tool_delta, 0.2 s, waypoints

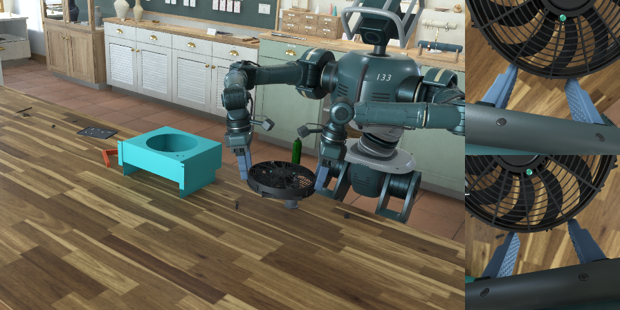R 67 565 1266, 20 98 -3, -17 0 -99, 63. L 266 572 1234, -17 98 4, 15 -1 99, 62. Base. Camera 770, 2 38 92, 100 -5 0

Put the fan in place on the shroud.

R525501505500507497497 L517501497500509499498 B500494500
